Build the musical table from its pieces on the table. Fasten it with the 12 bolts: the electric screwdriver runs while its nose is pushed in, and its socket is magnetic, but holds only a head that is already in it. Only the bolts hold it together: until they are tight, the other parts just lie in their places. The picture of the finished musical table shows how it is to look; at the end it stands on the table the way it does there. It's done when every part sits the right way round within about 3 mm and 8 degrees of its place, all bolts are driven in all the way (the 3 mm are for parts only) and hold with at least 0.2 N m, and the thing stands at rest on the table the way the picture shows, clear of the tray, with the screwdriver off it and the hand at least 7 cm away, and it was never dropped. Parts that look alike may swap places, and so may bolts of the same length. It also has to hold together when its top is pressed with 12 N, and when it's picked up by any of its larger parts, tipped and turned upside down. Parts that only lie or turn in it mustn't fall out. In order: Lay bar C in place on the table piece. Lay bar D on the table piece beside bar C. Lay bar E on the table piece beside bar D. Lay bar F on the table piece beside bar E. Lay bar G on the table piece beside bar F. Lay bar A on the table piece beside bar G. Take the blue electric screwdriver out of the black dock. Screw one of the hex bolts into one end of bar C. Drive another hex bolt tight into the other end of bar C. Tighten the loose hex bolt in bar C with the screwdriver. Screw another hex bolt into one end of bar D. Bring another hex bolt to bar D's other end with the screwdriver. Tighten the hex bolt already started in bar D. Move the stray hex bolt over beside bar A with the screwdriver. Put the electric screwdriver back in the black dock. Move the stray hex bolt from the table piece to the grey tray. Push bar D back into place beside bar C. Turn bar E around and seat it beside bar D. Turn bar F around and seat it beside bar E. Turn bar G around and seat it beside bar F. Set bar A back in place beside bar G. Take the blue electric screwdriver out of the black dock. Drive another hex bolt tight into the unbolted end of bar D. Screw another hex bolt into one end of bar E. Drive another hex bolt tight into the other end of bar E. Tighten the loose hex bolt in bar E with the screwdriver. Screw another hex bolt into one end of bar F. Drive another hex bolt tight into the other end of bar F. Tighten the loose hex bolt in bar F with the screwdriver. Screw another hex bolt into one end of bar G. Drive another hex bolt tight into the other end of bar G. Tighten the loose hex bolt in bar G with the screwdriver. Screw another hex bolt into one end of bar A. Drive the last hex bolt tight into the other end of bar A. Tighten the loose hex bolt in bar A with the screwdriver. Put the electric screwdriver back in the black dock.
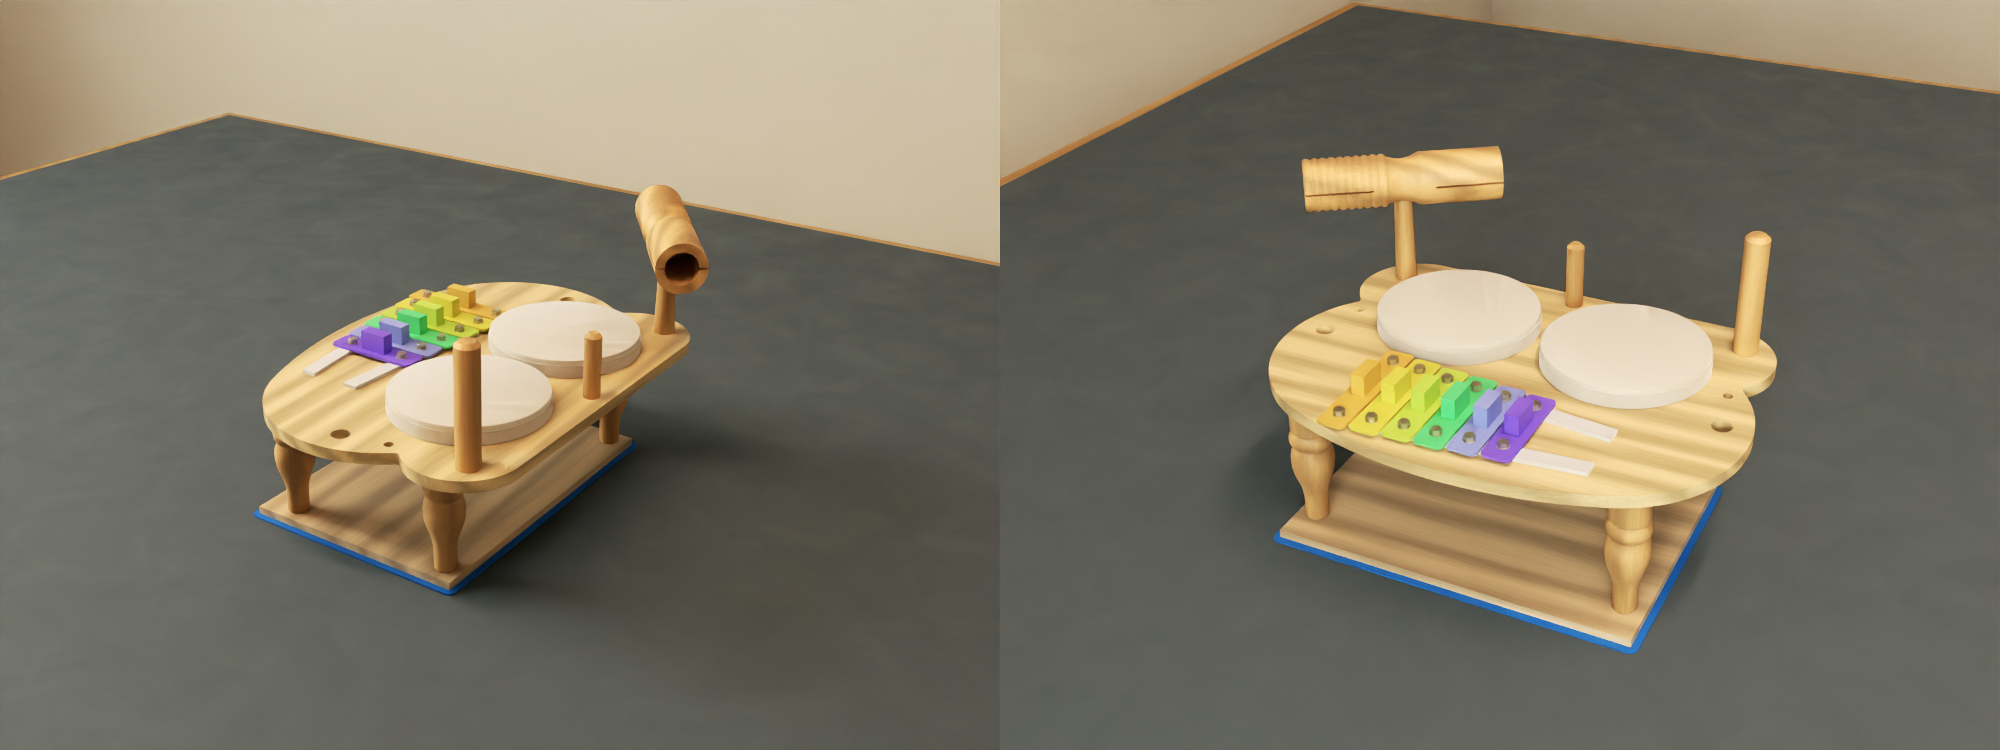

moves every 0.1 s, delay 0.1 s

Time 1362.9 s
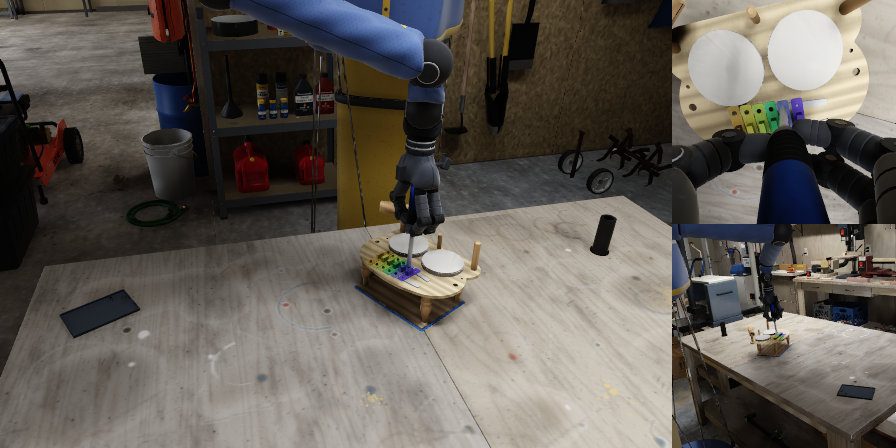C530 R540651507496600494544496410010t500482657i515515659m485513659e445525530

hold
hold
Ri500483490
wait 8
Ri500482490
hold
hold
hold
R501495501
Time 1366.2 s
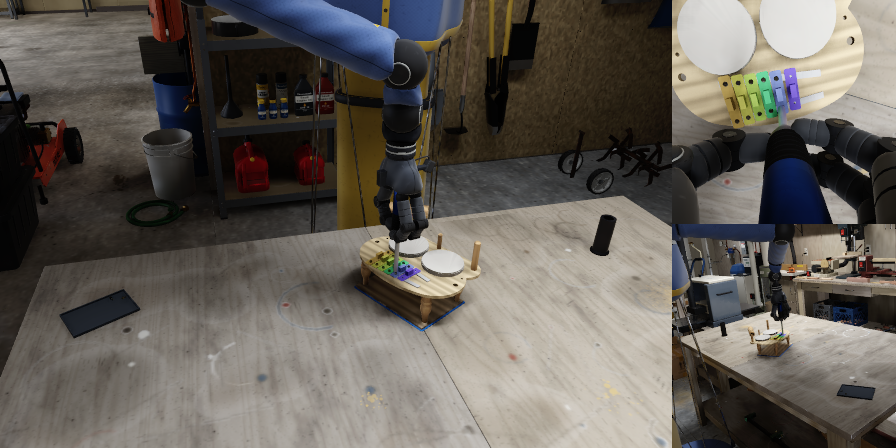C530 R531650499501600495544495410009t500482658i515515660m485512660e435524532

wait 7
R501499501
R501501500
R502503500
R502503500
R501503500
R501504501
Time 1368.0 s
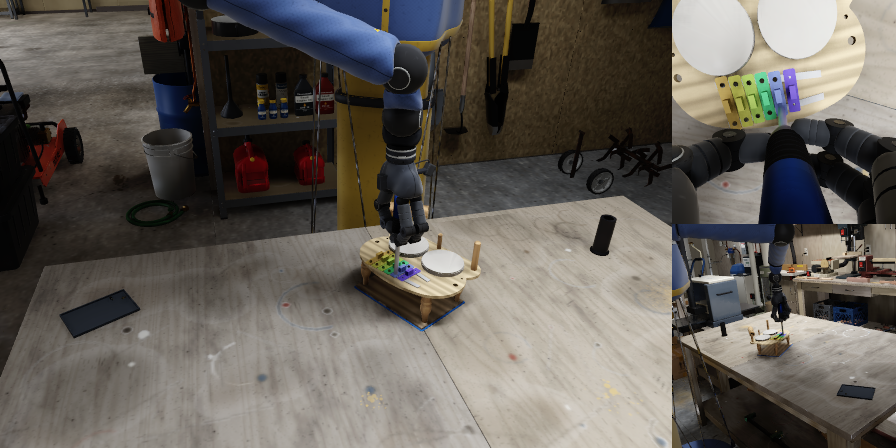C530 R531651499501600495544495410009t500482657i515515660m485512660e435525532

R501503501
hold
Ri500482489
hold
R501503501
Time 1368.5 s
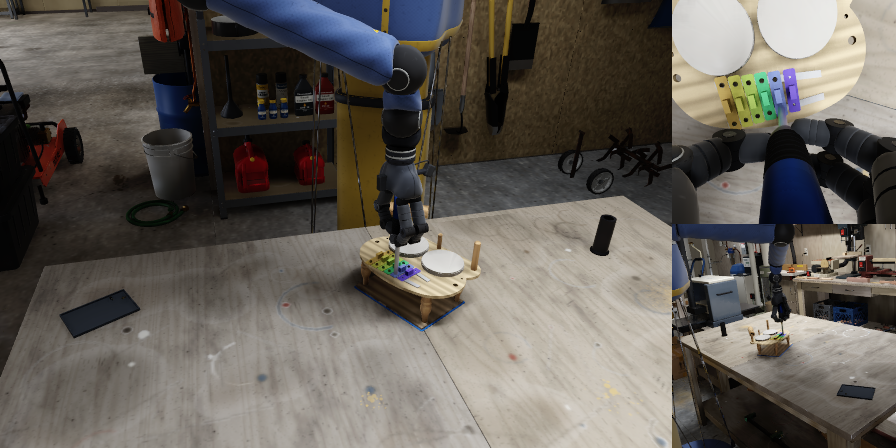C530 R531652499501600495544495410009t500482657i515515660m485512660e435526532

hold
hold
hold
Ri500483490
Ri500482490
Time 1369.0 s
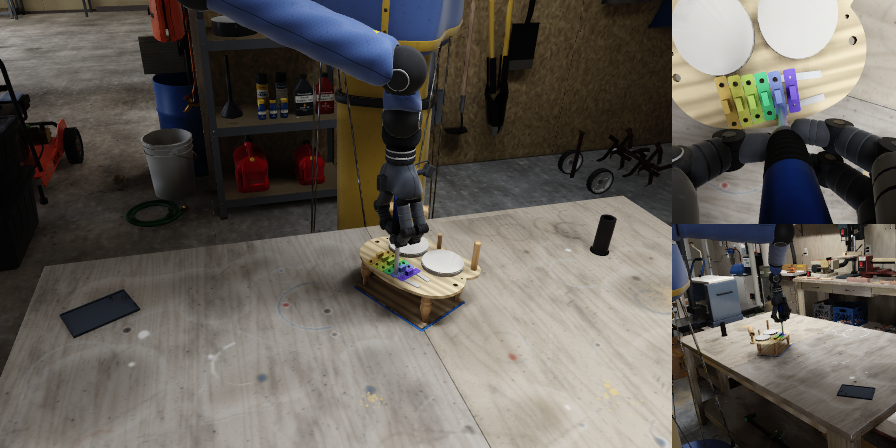C530 R531652499501600495545495411009t500482658i515515660m485512660e435526532

hold
hold
Re487569521
R500502502
R497503504i500482489e492535512
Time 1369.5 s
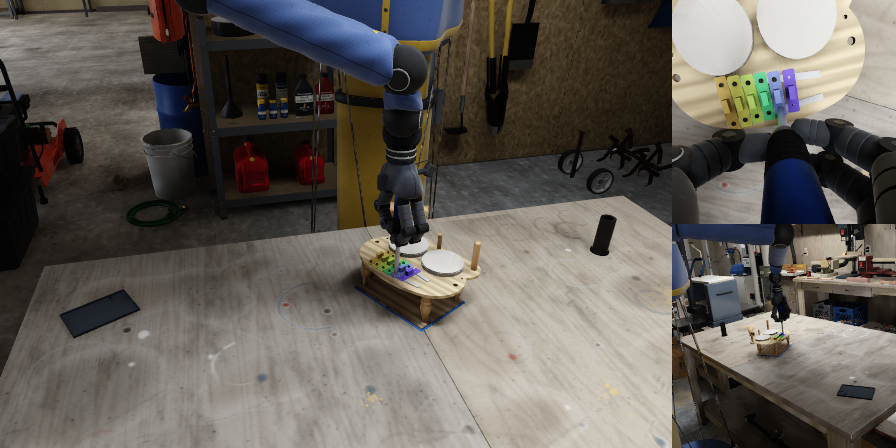C530 R532652499501600495544495410009t500482658i515515660m485512660e434532534

R499501504e498498500
R501499504e501488496
R501498504e501489497
R500498502e501487497
R500497501m500491496e502487496
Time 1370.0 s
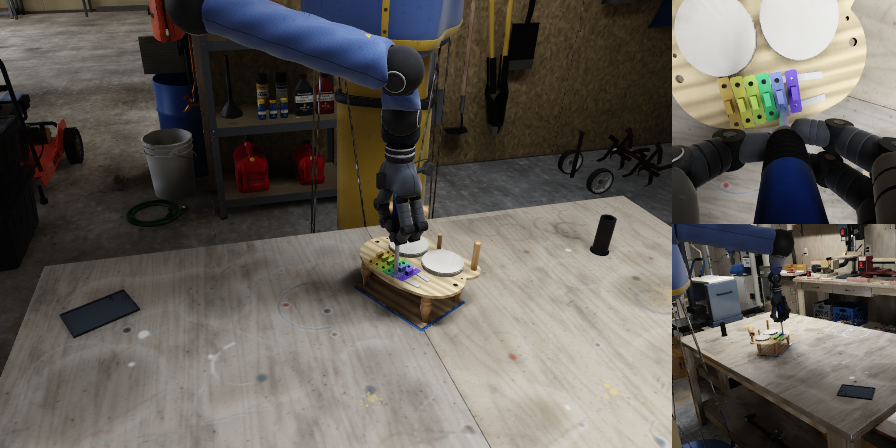C530 R531651500502600495544495410009t500482658i515515660m485512660e432537536

R500496502e502487496
R501495501t500518488e503487496
R501494501e504485496
hold
hold
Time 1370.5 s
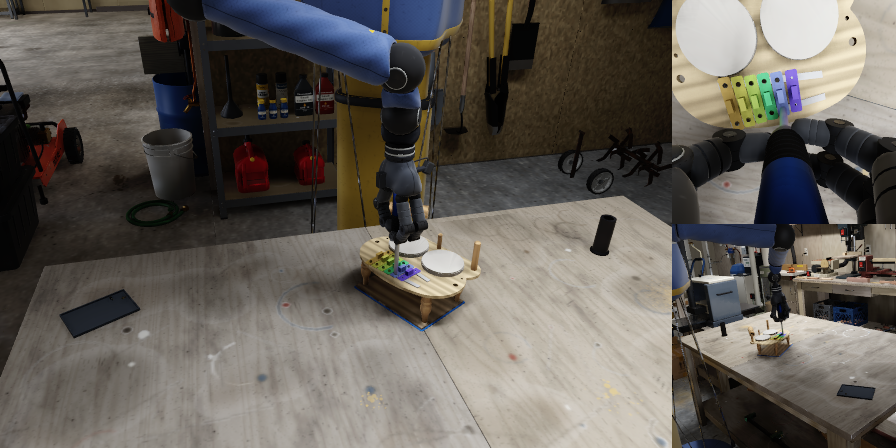C530 R531650500501600495544495410009t500482658i515515660m485512660e433530534

R501499501e501498499
hold
hold
hold
hold
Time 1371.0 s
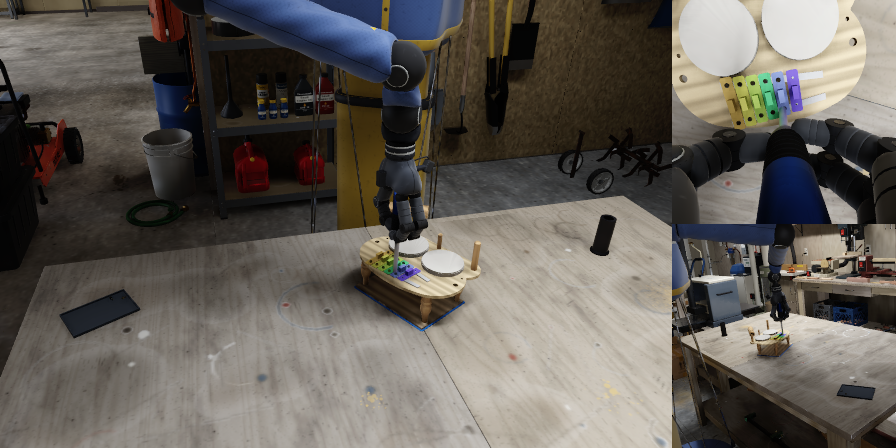C530 R531650500501600495544495410009t500482658i515515660m485512660e433528533

hold
hold
hold
hold
hold
hold
hold
hold
Rm500491497
hold
hold
Rm500491496
hold
hold
hold
hold
hold
hold
hold
Ri500481488
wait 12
Rm500491497
hold
hold
hold
hold
hold
hold
hold
hold
R502498500
R502497499
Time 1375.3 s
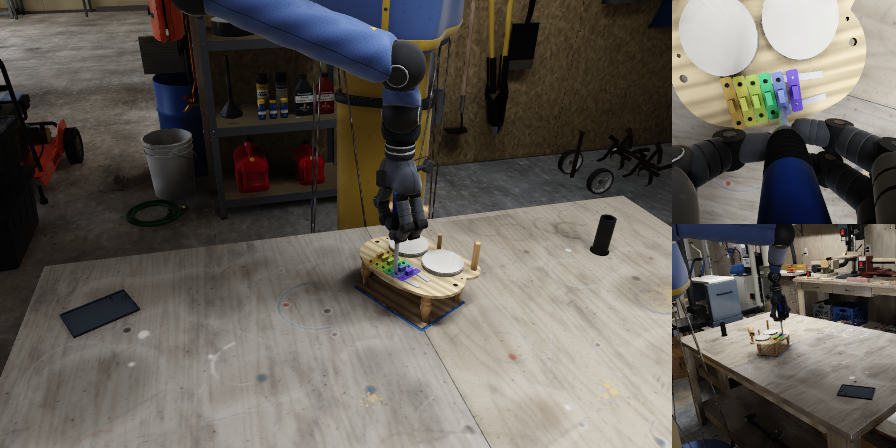C530 R531650500501600495544495410009t500482658i515515660m485512660e433528533

hold
R502498500
R502499500
hold
R501499501
R501499501
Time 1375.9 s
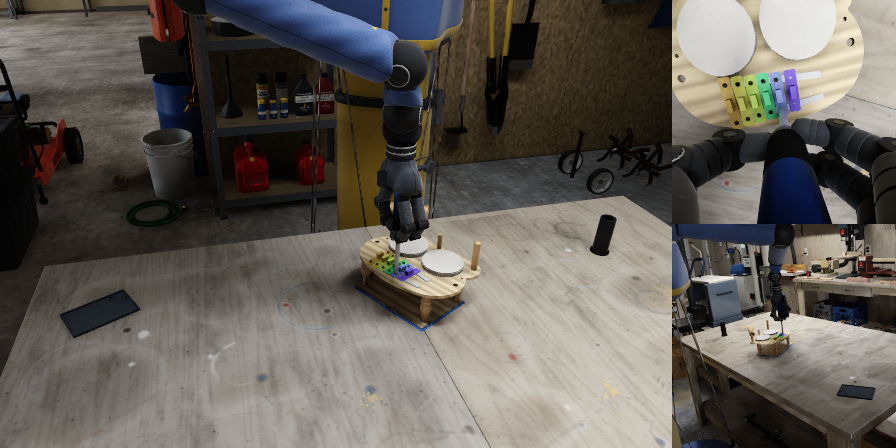C530 R531650499501600495544495410009t500482658i515515660m485512660e434528533

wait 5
R501499501
hold
R501500500
hold
hold
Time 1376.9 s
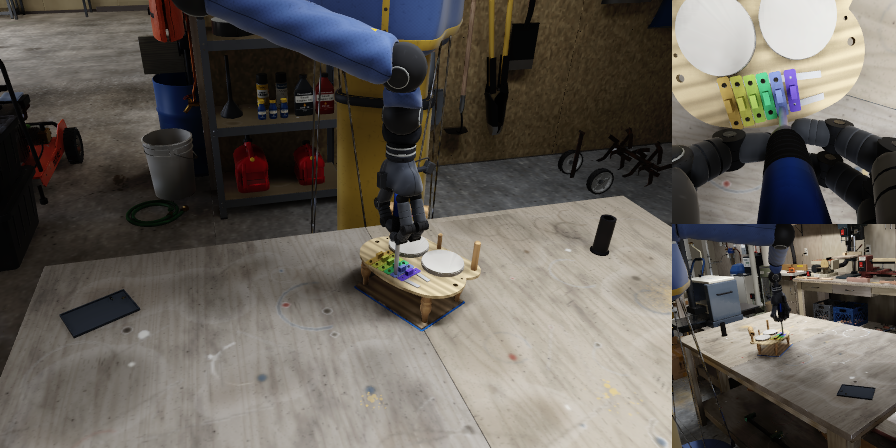C530 R531651499501600495544495410009t500482658i515515660m485512660e434528533

R501499501
R501500501
hold
R501499501
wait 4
Re493539511
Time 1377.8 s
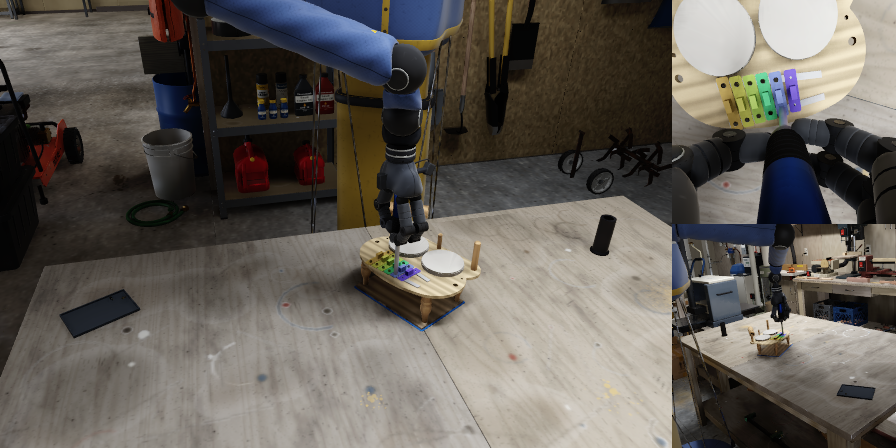C530 R531651499501600495544495410009t500482658i515515660m485512660e434529533

hold
hold
R502499501m500492497
hold
hold
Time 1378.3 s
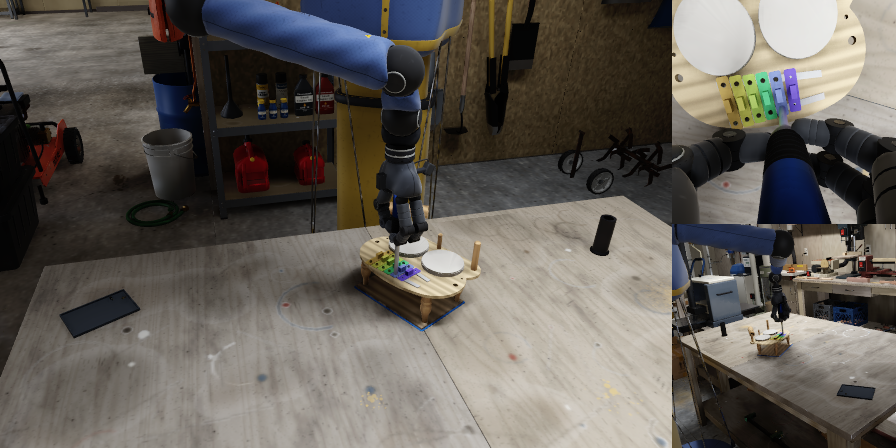C530 R531651499501600495544495410009t500482658i515515660m485512660e432538536

hold
hold
hold
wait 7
Re501496499
R502499501e502491498
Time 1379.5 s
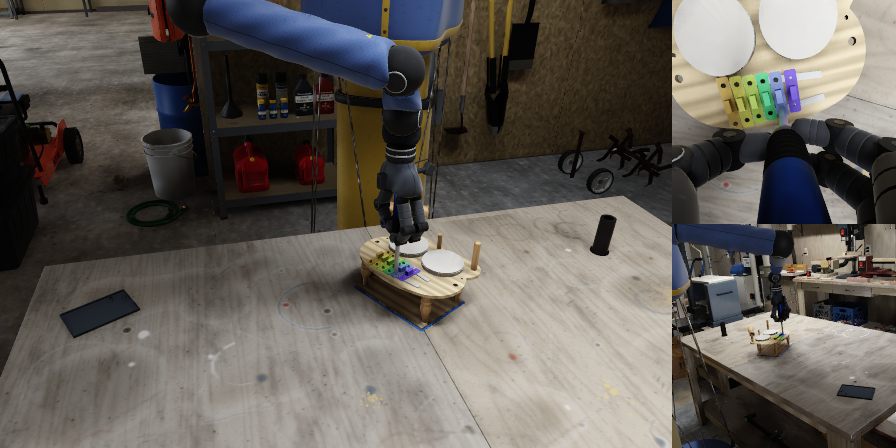C530 R531651499501600495544495410009t500482658i515515660m485512660e432538536

R502500501e503490497
Re502490497
hold
hold
hold
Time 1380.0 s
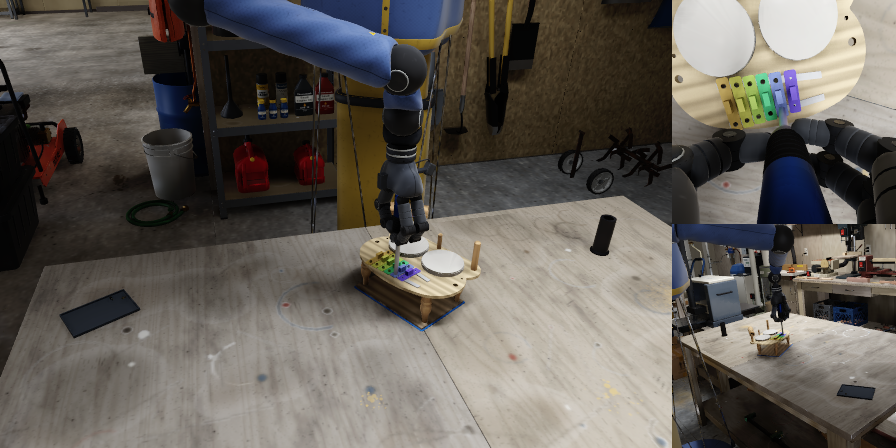C530 R532651499501600495544495410009t500482658i515515660m485512660e433533535

hold
hold
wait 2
R501501501t500515491i500484491m500493498
Rt500506497i500494497m500497499
Rt500499500i500501500m500501500
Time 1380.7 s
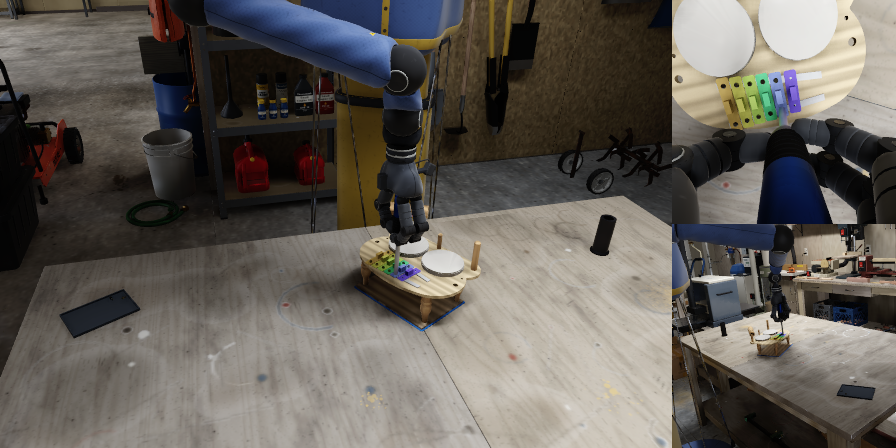C530 R531651499501600495544495410009t500482658i515515660m485512660e433533535

Rt500498500i500502500m500502500
Rt500497500i500503500m500503500
Rt500496500i500504500m500504500
Rt500493501i500506500m500511501
Rt500495500i500506499m500512500
Rt500499500i500504500m500508500
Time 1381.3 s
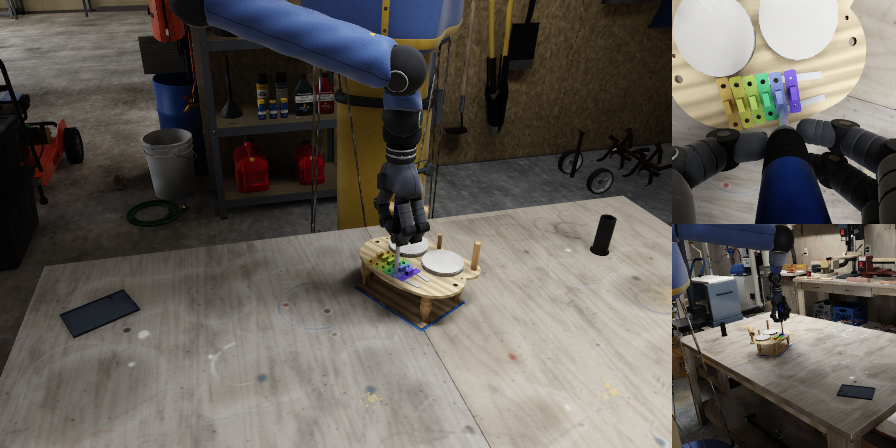C530 R531652499501600495544495410024t500475659i515521660m485520660e433534535

Ri500501500m500502500
Rt500502500m500499500
R502500500500500499500m500498500e499496499
R502500501501500498500e498492498
R502500501501500498500e498491498
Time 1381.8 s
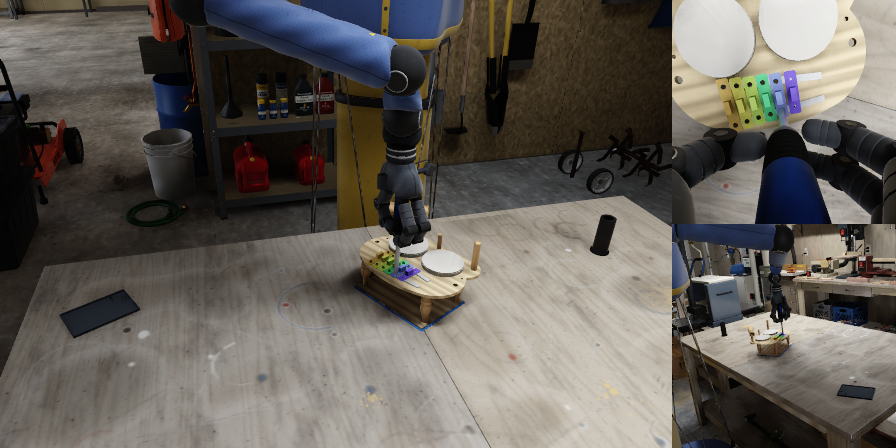C530 R532652499502600496544495410026t500475658i515524660m485524660e433532534

R502499501501500498500e498492499
hold
R502500500500500499500
hold
R501499501
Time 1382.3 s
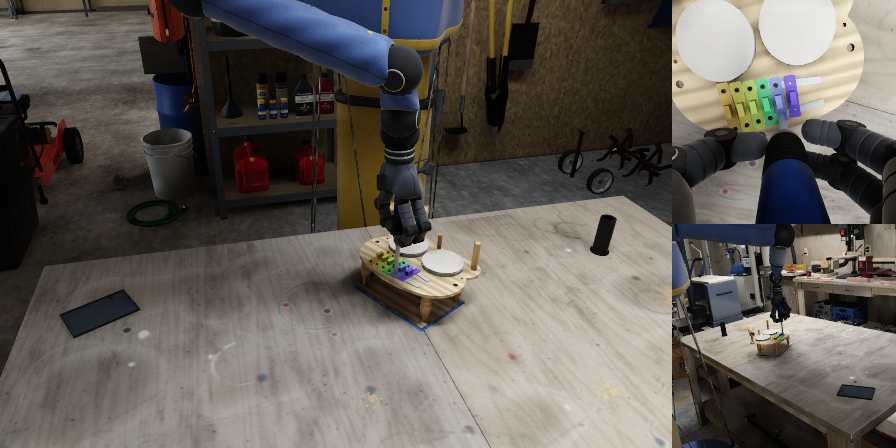C530 R532652500505600497544495410026t500475659i515524660m485523660e432529534

hold
Rt500499500i500496500m500496500
Ri500495500m500495500
R501500501i500495500m500495500
Ri500495500m500495500
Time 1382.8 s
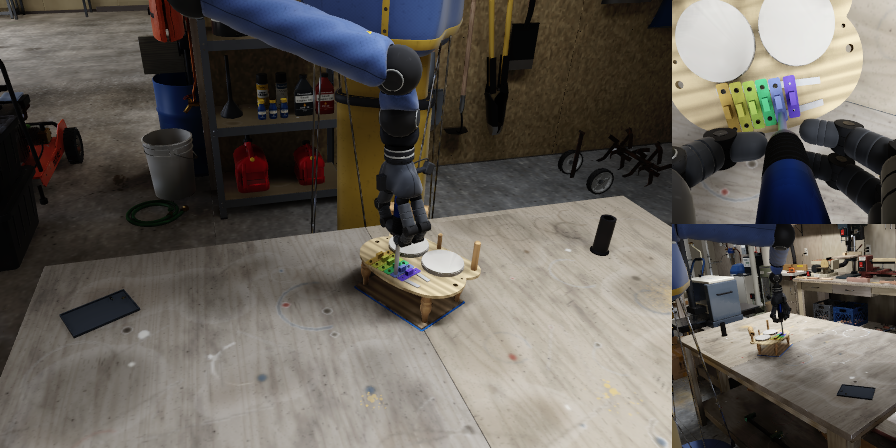C530 R532651500505600497544495410024t500475659i515521660m485520660e432529534

Ri500495500m500495500
Rt500503499i500499499m500499499
Rt500509496i500494496m500494496
Rt500516492i500490493m500489493
Rt500518491i500487493m500486493
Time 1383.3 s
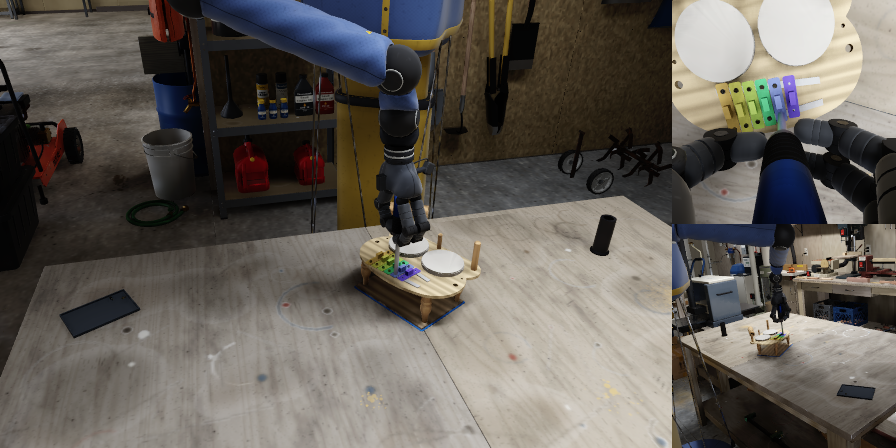C530 R532652500505600497544495410018t500477658i515517659m485517659e432529534

Rt500516491m500487493
Rt500518491i500486493m500485493
hold
hold
Ri500486493
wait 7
Ri500486493
hold
hold
hold
hold
Rt500518490
hold
R501500501
R500500502
R500500503
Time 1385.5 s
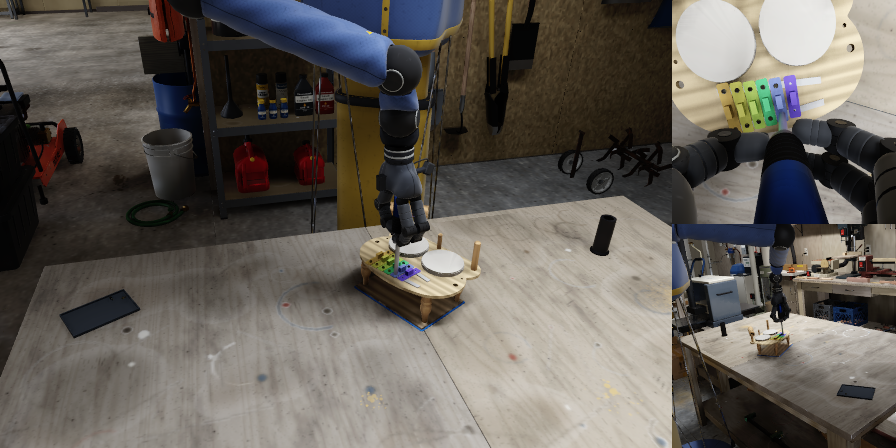C530 R532652500505600497544495410015t500478658i515516659m485516660e432529534

R500500503
R500499502t500517490
hold
R501497501
R501496501
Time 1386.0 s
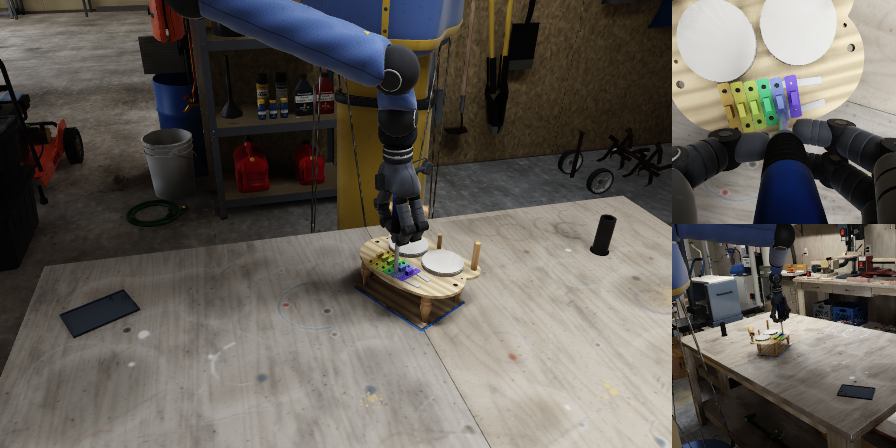C530 R532652500505600496544494410015t500478658i515516659m485516660e431530534

R501495501
R501494501
hold
R502497501
hold
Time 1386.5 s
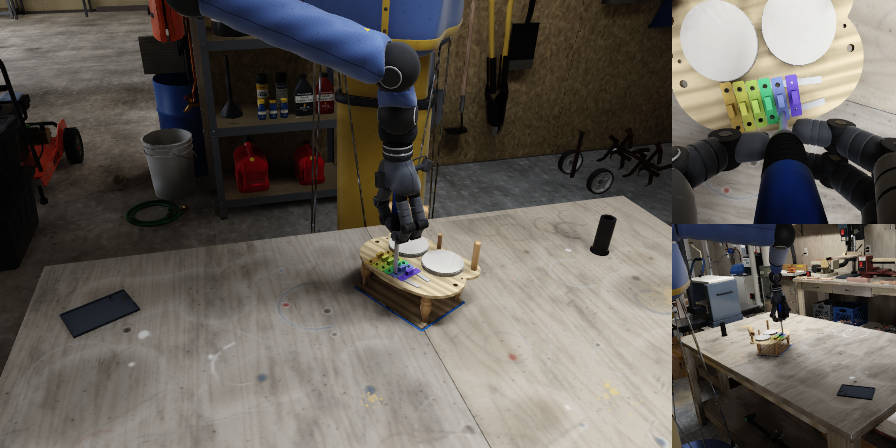C530 R532650500505600497544495410015t500478658i515516660m485516660e431529534

Ri500486493
R501498501
hold
hold
hold
hold
hold
hold
hold
hold
hold
hold
hold
hold
Rt500518489
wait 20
Ri500486494
hold
hold
hold
hold
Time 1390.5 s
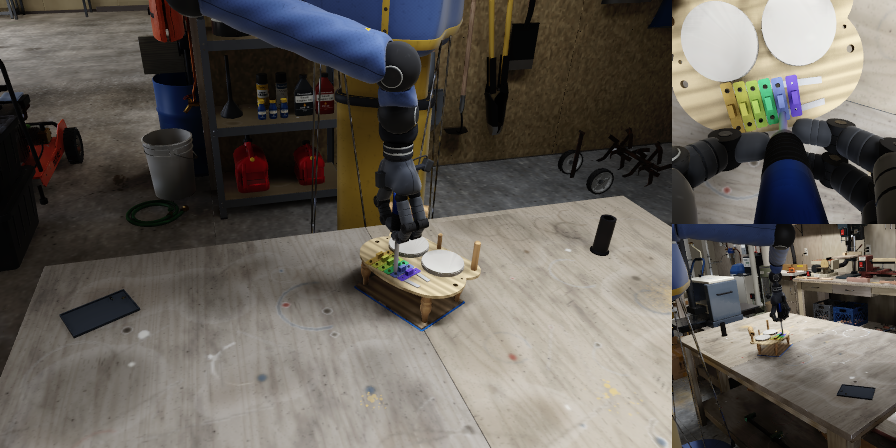C530 R532650500505600497544495410015t500478658i515516660m485516660e431529534

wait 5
R501497500
R498488500
R492480500e491486500
R478482501500499500500
R465488501501498500500
R456495501501498500500e463493512
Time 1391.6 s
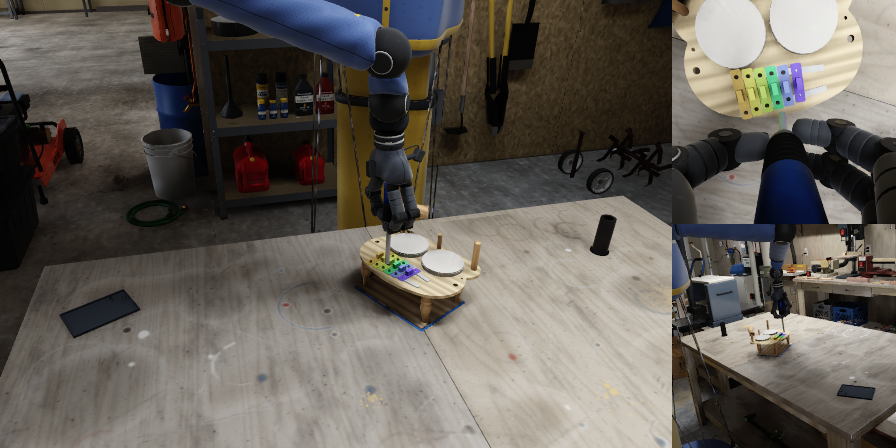C530 R525644500505600497545495411015t500478658i515516660m485516660e426524535

R454500500501498500500m500486493
R451503502500497500500
R450504504500497500500e460496519
R451504503501497501500
R452504501501496501500
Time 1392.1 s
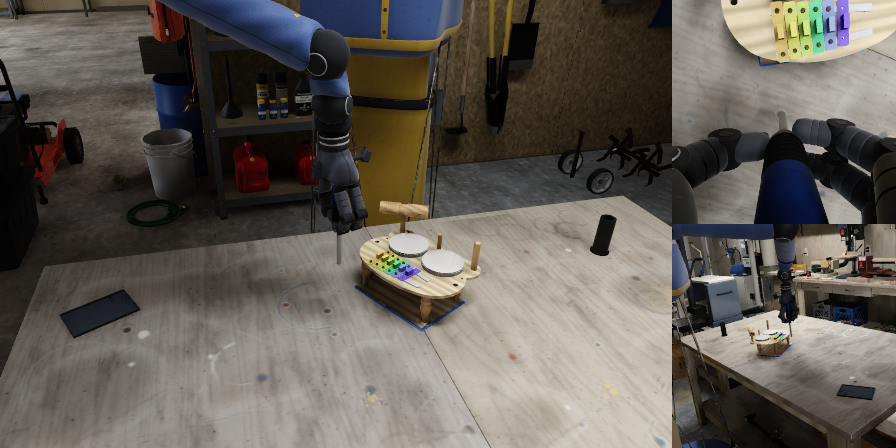C530 R495646501505600498550496414015t500478658i515516660m485516660e400520546

R452506501500496500500
R451506501500496500500e466497522
R449504502501496501500
R448501503500496501500
R448502503500496500500e468494525
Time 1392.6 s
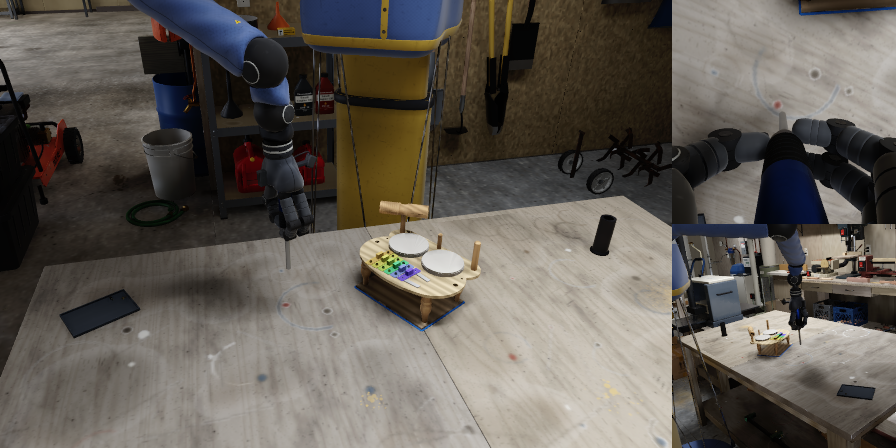C530 R469649501505600499556496417015t500478658i515516660m485516660e385519555

R449503501500496500500
R450504499500496500500
R451505500501496501500e478497521
R452505501501496501500
R452505503500495500500e480497521
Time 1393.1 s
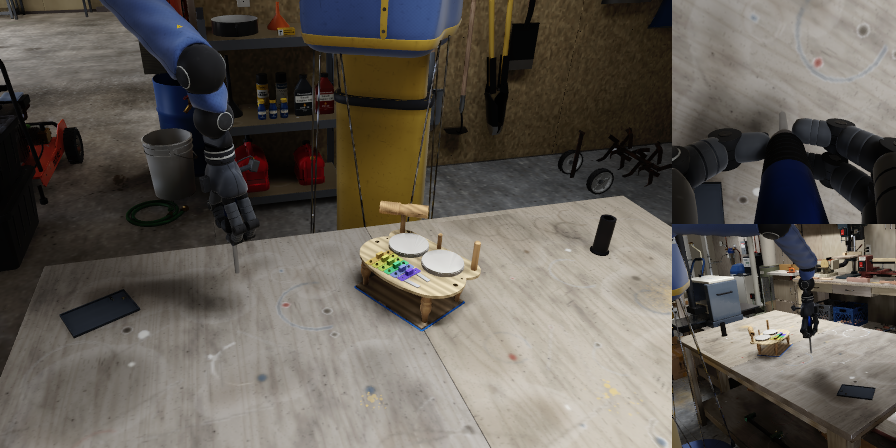C530 R441652502505600500563497422015t500478658i515516660m485516660e370517569

R451505505500496500500t500518488
R450503504500496501500
R451505502500496501500e485498518
R451506499500496500500
R449506498500496500500
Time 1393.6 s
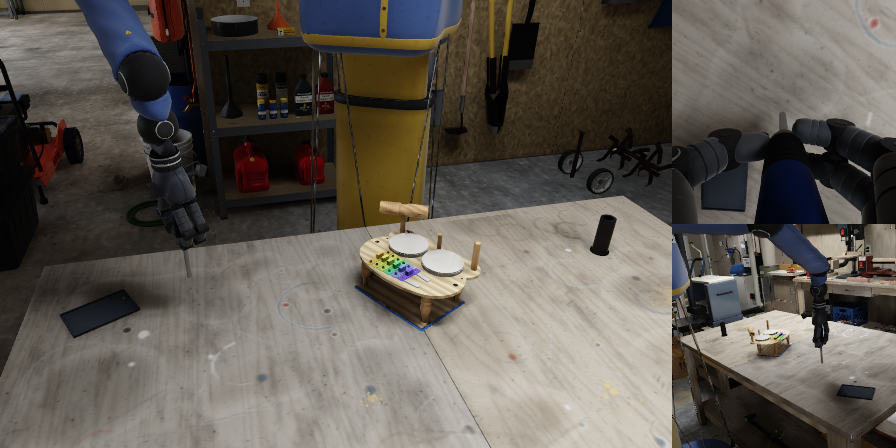C530 R413656503505600501569497428015t500479658i515516660m485516660e359515580

R449505500500496501500e490499513
R450503501500497501500
R453501501500497501500
R451501502500497501500e493499511
R450503504499498500500
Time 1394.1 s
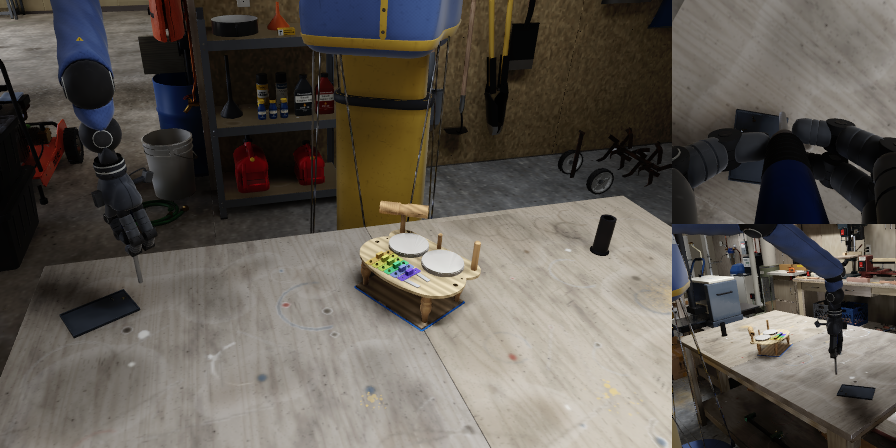C530 R382660503505600502574498433015t500479658i515516660m485516660e352514590

R456504505499498500500e496502507
R464506505500498501500
R479508501
R490511502
R497505501
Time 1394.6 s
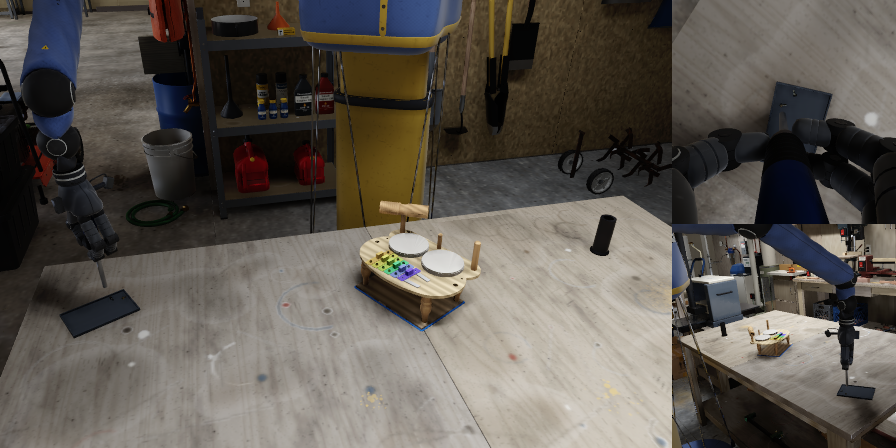C530 R365665504505600502576497435015t500479658i515516660m485516660e351515592

R500500501
hold
hold
hold
R501495500
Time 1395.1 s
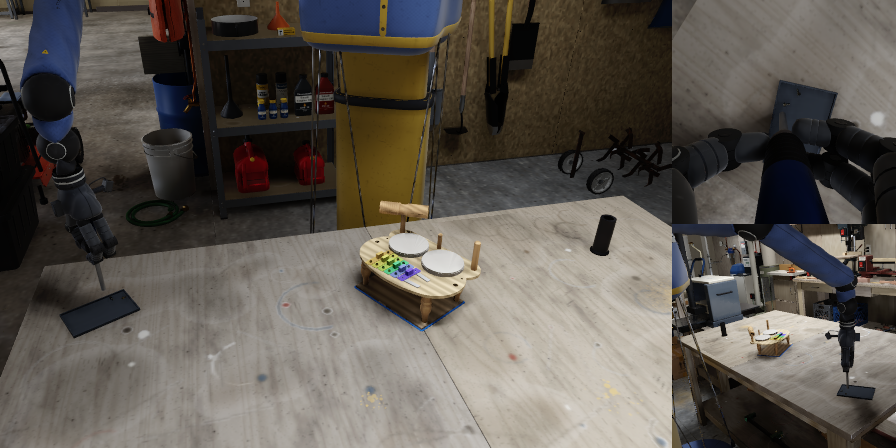C530 R365666505505600502576497435015t500479658i515516660m485516660e351516593

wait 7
Ri500486493
hold
hold
hold
hold
R502497501
R503499502
R504501502
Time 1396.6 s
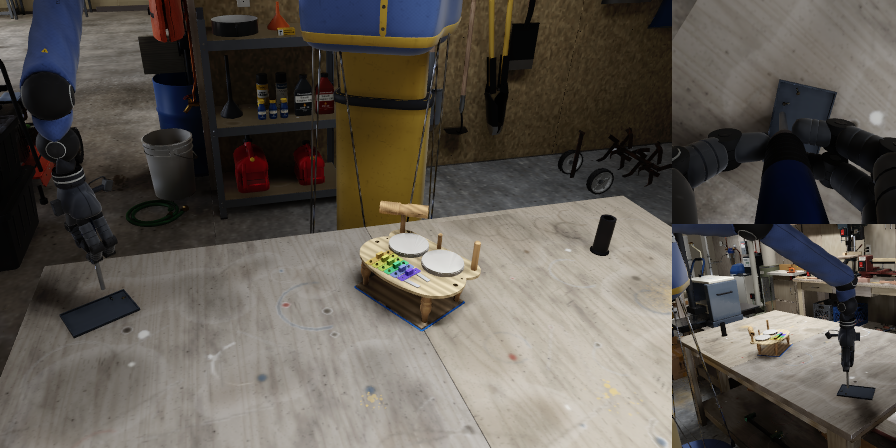C530 R365665505505600502576497435015t500479658i515516660m485516660e351516593

R504502502
R504501502
R504502502
R504503502
R504503502
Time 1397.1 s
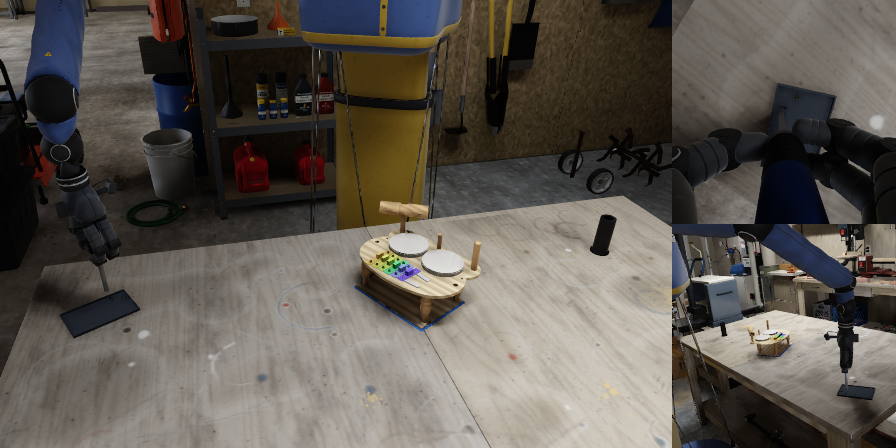C530 R366668505505600502576498435015t500479658i515516660m485516660e351517592

R503503503
R502503502
R502503501
R502502501
R501501501m500486494
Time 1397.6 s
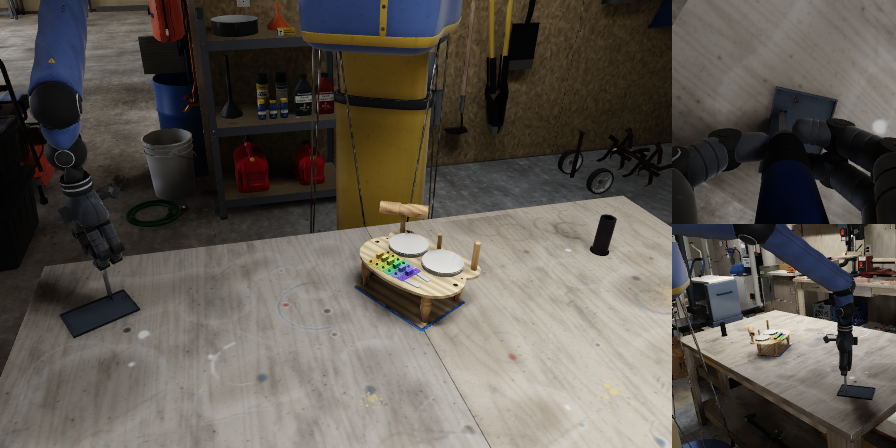C530 R367671506505600502576497435015t500479658i515516660m485516660e352519592

R500500500
R501500500
hold
R501499501
R501499501
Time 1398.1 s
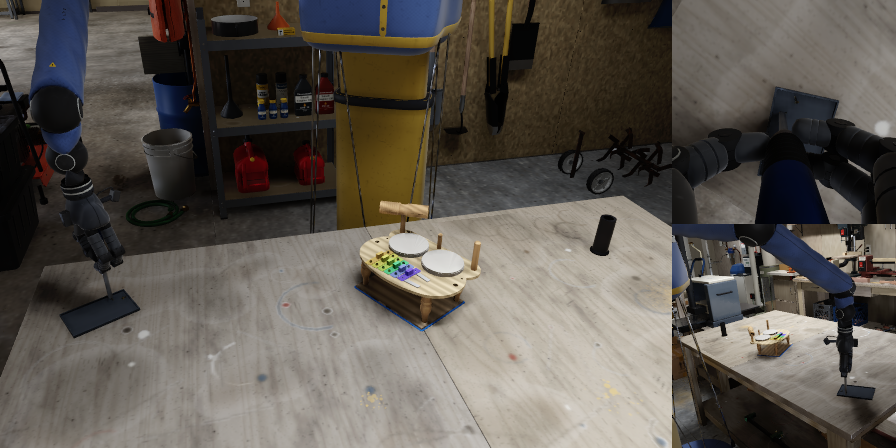C530 R367672505505600502576497435015t500479658i515516660m485516660e352520592

R501499501
R501497501
R501496501
hold
hold
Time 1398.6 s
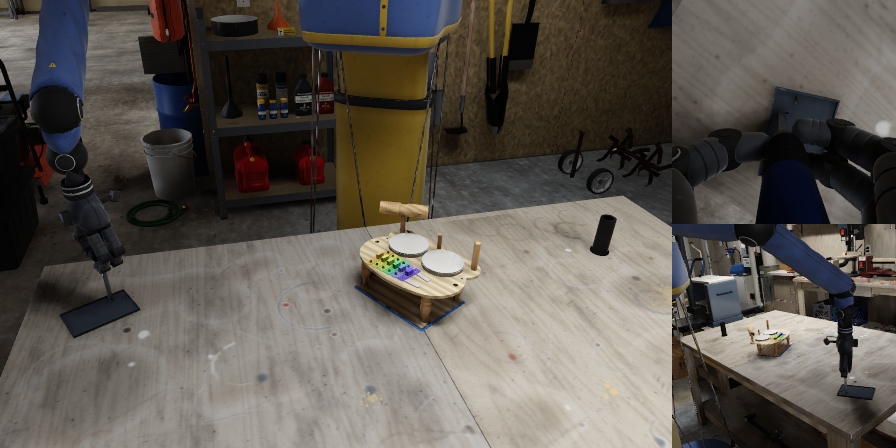C530 R367672505505600502576497435015t500479658i515516660m485516660e352520592

hold
hold
Rm500486493
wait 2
R502499501
R502500499500501500500
R501499497500502500500
R500498494500506500500
R499498491500512500500
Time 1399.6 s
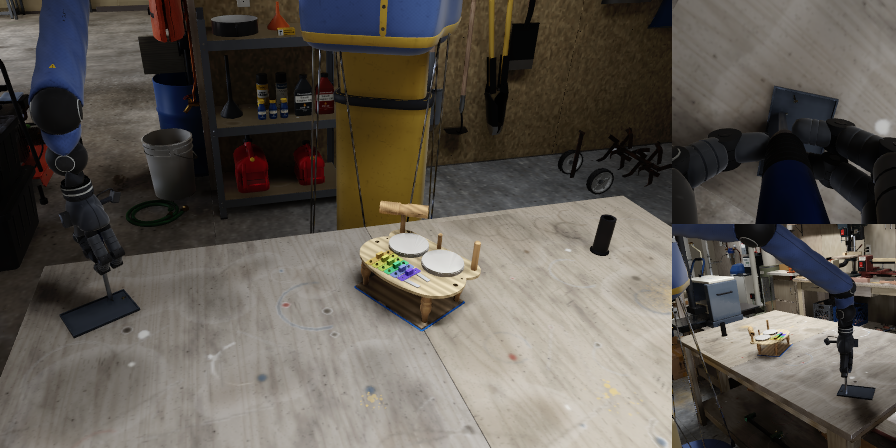C530 R367673505505600502575497434015t500479658i515516660m485516660e353521591

R499498489500516500500
R498497487500520500500
R498497487499522500500
R499497489499523501500
R500497490500523501500e507509494
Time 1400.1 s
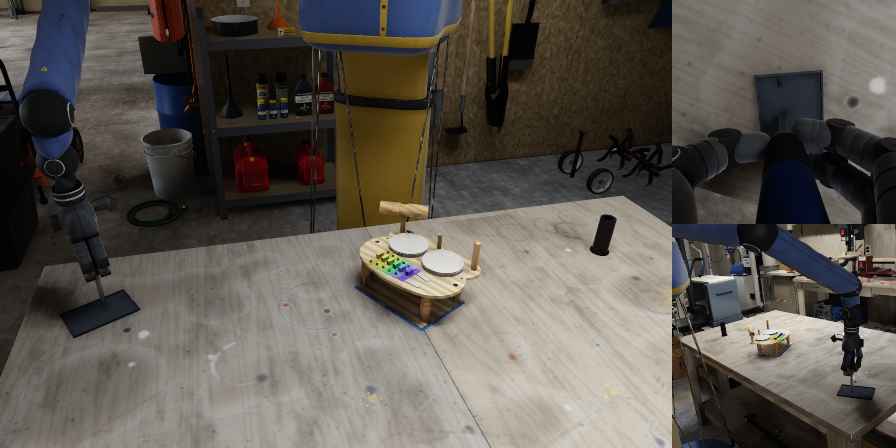C530 R365673498506600500550497413015t500479658i515516660m485516660e355525589

R499497489500523500500
R498498490499523500500
R499498491499522501500
R500497490500522501500
R500498490500523500500e509510491
